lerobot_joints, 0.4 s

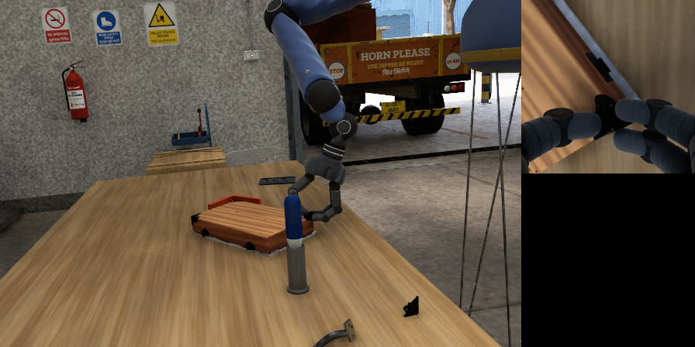R joints 74 48 -124 120 -47 -54 -9, 571 -295 813, 39 -12 -91, -85 33 -40, 11, tips 0 -18 158, 15 16 161, -15 16 160. Torso joints 902. Base. Camera 1111 776 1222, -35 -91 -23, -92 37 -8
{"j1.pos": 74.5, "j2.pos": 48.4, "j3.pos": -124.3, "j4.pos": 119.7, "j5.pos": -46.9, "j6.pos": -54.3, "j7.pos": -8.8, "grip.pos": 7, "thumb_x.pos": 0.0, "thumb_y.pos": -17.9, "thumb_z.pos": 157.8, "index_x.pos": 15.2, "index_y.pos": 15.7, "index_z.pos": 160.7, "middle_x.pos": -15.2, "middle_y.pos": 16.0, "middle_z.pos": 160.5, "t1.pos": 902.3, "forward.pos": 0.0, "left.pos": 0.0, "turn_left.pos": 0.0}

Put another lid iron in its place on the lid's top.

{"j1.pos": 74.5, "j2.pos": 48.4, "j3.pos": -124.0, "j4.pos": 119.0, "j5.pos": -46.8, "j6.pos": -53.6, "j7.pos": -8.8, "grip.pos": 18, "thumb_x.pos": 0.0, "thumb_y.pos": -28.6, "thumb_z.pos": 158.9, "index_x.pos": 15.2, "index_y.pos": 28.8, "index_z.pos": 160.8, "middle_x.pos": -15.2, "middle_y.pos": 28.9, "middle_z.pos": 160.5, "t1.pos": 902.4, "forward.pos": -0.1, "left.pos": 0.1, "turn_left.pos": 0.0}
